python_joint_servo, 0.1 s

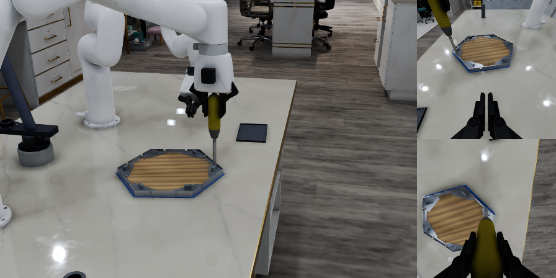R joints 51 30 -16 84 8 67 -52, 538 49 185, 1 -2 -100, 100 -7 1, 34. L joints -54 13 33 142 52 66 -150, 409 277 92, 0 -85 -52, -100 0 0, 4. Camera 814 -1153 620, -22 89 -39, 97 23 -2
right.servo_j([0.885, 0.527, -0.275, 1.466, 0.133, 1.170, -0.906])
right.gripper.move(0.034)
left.servo_j([-0.936, 0.228, 0.572, 2.473, 0.915, 1.154, -2.610])
left.gripper.move(0.004)

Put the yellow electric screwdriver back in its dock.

right.servo_j([0.934, 0.538, -0.343, 1.454, 0.174, 1.191, -0.433])
right.gripper.move(0.000)
left.gripper.move(0.007)
